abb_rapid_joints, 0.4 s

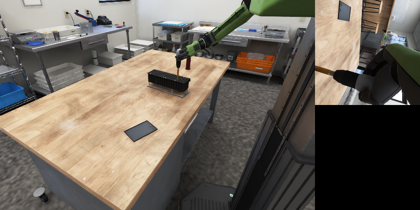R joints -36 61 66 49 -23, 346 -539 272, 85 -25 -46, 29 96 0, 26, tips 14 26 124, 22 68 125, 5 65 125, -10 43 56. Torso joints 942. Base. Camera 275 539 606, 16 -83 -54, -98 -19 0
MoveAbsJ [-36.1,61.3,65.8,49.3,-22.8], vmax, fine, tool0;
g_MoveTo 25.6;
Set_thumb [13.6,25.9,124.0];
Set_index [22.3,67.6,125.0];
Set_middle [5.3,65.4,125.2];
Set_ring [-9.9,42.9,56.3];
Set_torso [942.1];
Set_base [0.0,0.0,0.0];

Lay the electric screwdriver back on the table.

MoveAbsJ [-36.9,62.6,65.5,51.2,-22.3], vmax, fine, tool0;
g_MoveTo 11.1;
Set_thumb [20.5,60.8,110.1];
Set_index [21.6,49.4,119.4];
Set_middle [5.3,50.5,119.0];
Set_ring [-9.8,42.7,56.1];
